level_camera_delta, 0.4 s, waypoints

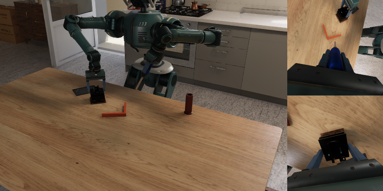R -284 720 1518, 0 100 0, -97 0 -23, 80. L 14 505 1309, -38 88 27, 46 -8 88, 35. Base. Camera 1551, 0 45 89, 100 0 0

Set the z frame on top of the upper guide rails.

R501506498500500500490 L500499500500500500465 B500500500
